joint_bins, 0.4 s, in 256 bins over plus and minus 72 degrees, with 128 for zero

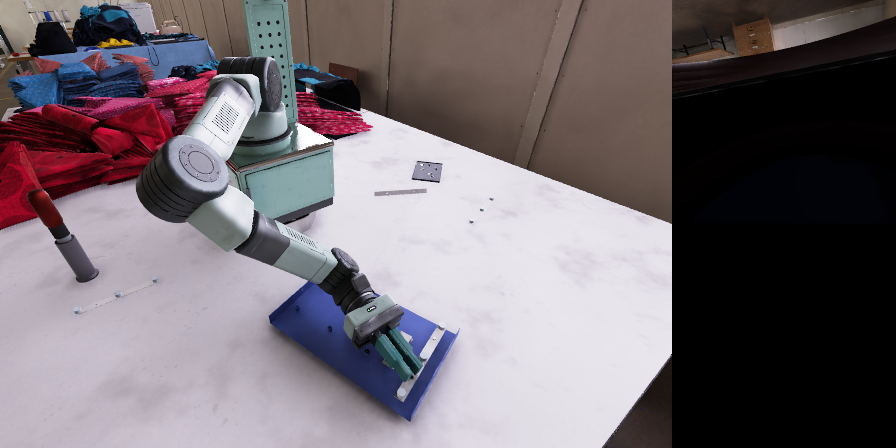R joints 43 93 40 109 -25 -76 134, 579 -54 50, 98 -2 -18, 2 100 0, 11. Camera 772 -308 553, -69 44 -58, 56 83 -3

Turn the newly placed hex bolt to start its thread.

129 126 129 130 129 128 127 30
